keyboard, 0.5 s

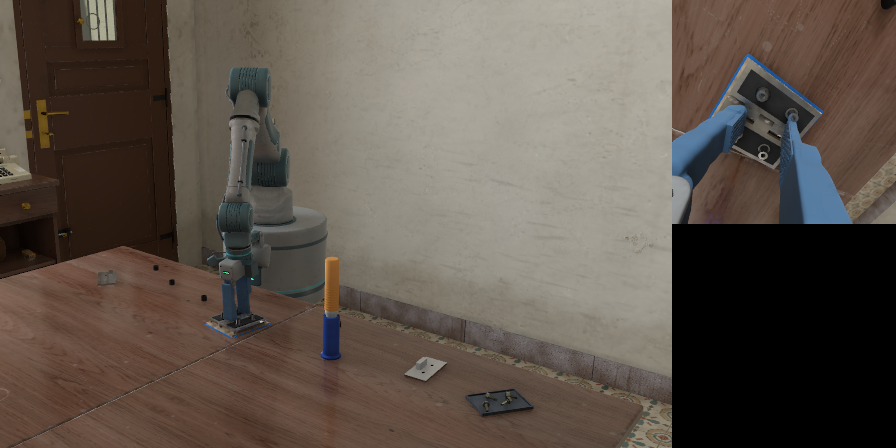R -230 711 1738, 4 100 7, 43 -7 90, 47. Base. Camera 1505, 0 27 96, 100 -1 0

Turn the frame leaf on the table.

> a2 w1 q4 x1
